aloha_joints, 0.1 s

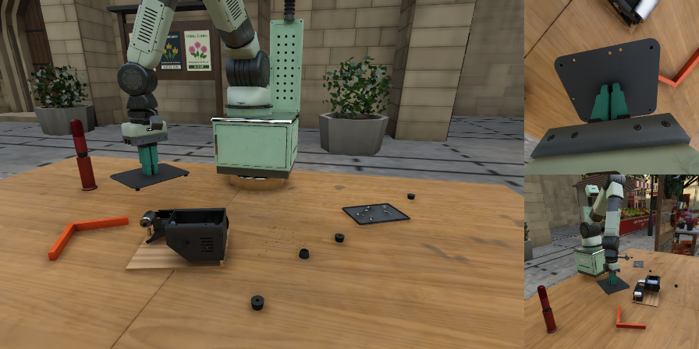R joints 6 39 -27 129 48 23 42, 317 -213 130, 0 -1 -100, 89 -45 0, 7. Camera 934 229 353, -92 -21 -32, -22 97 0
[0.113, 0.684, -0.479, 2.248, 0.846, 0.394, 0.729, 0.08]

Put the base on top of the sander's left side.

[-0.055, 0.709, -0.556, 2.211, 0.877, 0.458, 0.995, 0.00]
